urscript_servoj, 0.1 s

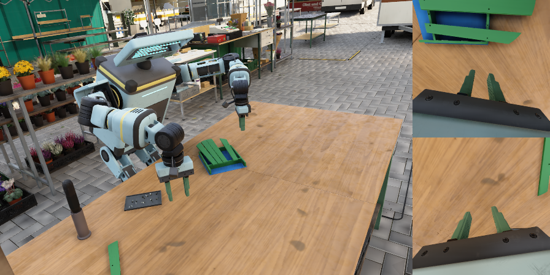R joints 135 40 -123 58 -68 78 47, 637 -407 914, 0 0 -100, -56 -83 0, 46. L joints 129 46 -107 104 -85 79 -83, 509 237 882, 0 0 -100, -64 77 0, 29. Torso joints 381. Base. Camera 1232 -991 1484, -56 72 -41, 81 58 -9
servoj([2.3574, 0.6959, -2.1394, 1.0152, -1.1821, 1.3662, 0.8160]) # right
rq_move(149) # right
servoj([2.2500, 0.8064, -1.8676, 1.8182, -1.4914, 1.3769, -1.4567]) # left
rq_move(188) # left
set_torso([0.381])
set_base([0.000, 0.000, 0.0000])

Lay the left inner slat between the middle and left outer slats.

set_base([0.000, -0.032, 0.0003])
